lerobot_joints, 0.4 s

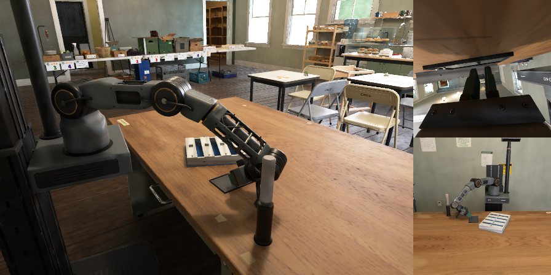R joints 38 80 49 31 96 30, 499 -222 38, -16 78 -60, -98 -21 0, 13. Torso joints 510. Base. Camera 103 -921 514, 36 85 -38, 92 -39 -2
{"j1.pos": 38.1, "j2.pos": 79.8, "j3.pos": 49.1, "j4.pos": 31.2, "j5.pos": 96.0, "j6.pos": 30.1, "grip.pos": 14, "t1.pos": 510.1, "forward.pos": 0.0, "left.pos": 0.0, "turn_left.pos": 0.0}

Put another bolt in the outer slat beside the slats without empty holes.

{"j1.pos": 38.0, "j2.pos": 81.5, "j3.pos": 47.8, "j4.pos": 31.3, "j5.pos": 95.6, "j6.pos": 29.9, "grip.pos": 14, "t1.pos": 510.1, "forward.pos": 0.2, "left.pos": 0.0, "turn_left.pos": 0.0}
